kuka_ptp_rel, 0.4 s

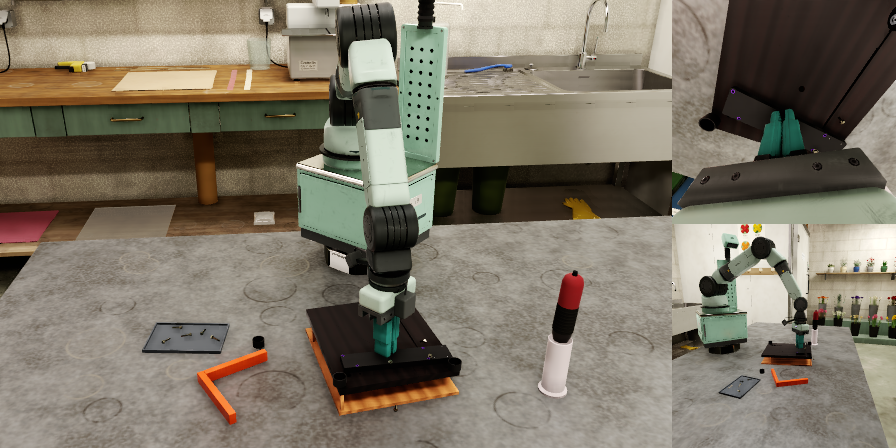R joints -39 54 6 97 -11 29 -35, 366 320 74, 0 -1 -100, -100 4 0, 6. Camera 1141 840 712, -71 -58 -40, -63 78 0

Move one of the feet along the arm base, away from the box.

PTP_REL {A1 0.24, A2 0.04, A3 0.38, A4 -0.03, A5 -0.74, A6 0.12, A7 -1.42}
GRIP(0.0)
